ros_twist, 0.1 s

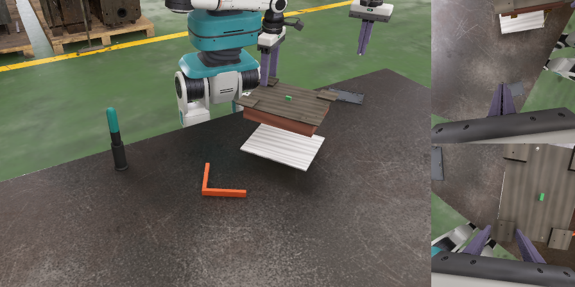R 367 39 203, 0 0 -100, 65 -76 0, 70. L 399 390 263, 0 1 -100, -76 -65 0, 2. Base. Camera 1434 -548 802, -76 28 -59, 34 94 0

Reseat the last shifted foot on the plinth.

right_twist: {linear: {x: -0.006, y: 0.001, z: 0.070}, angular: {x: 0.00, y: 0.00, z: 0.00}}
right_gripper: {position: 0.070}
left_twist: {linear: {x: 0.000, y: 0.000, z: 0.000}, angular: {x: 0.00, y: 0.00, z: 0.00}}
left_gripper: {position: 0.000}
cmd_vel: {linear: {x: 0.000, y: 0.000}, angular: {z: 0.00}}
